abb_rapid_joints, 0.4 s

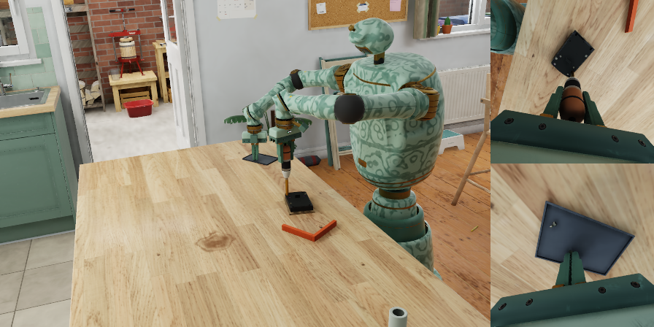R joints 78 74 -90 96 107 -76 -22, 458 -432 777, 4 9 -100, -91 41 0, 2. L joints 109 17 -98 94 128 -99 31, 493 31 939, 0 -2 -100, 97 25 -1, 34. Torso joints 258. Base. Camera 1096 1550 1566, -26 -89 -37, -95 31 -6
T_ROB_R: MoveAbsJ [78.5,73.9,-90.1,96.4,106.7,-76.3,-21.6], vmax, fine, tool0;
T_ROB_R: g_MoveTo 1.8;
T_ROB_L: MoveAbsJ [109.2,17.3,-98.2,94.0,128.0,-99.1,30.7], vmax, fine, tool0;
T_ROB_L: g_MoveTo 34.4;
Set_torso [257.6];
Set_base [0.0,0.0,0.0];

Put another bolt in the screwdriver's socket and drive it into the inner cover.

T_ROB_R: MoveAbsJ [81.1,76.4,-87.3,103.5,107.3,-79.1,-24.1], vmax, fine, tool0;
T_ROB_R: g_MoveTo 0.0;
T_ROB_L: MoveAbsJ [108.8,17.3,-98.3,94.0,127.3,-98.7,30.6], vmax, fine, tool0;
T_ROB_L: g_MoveTo 0.3;
Set_base [0.0,-0.2,0.0];
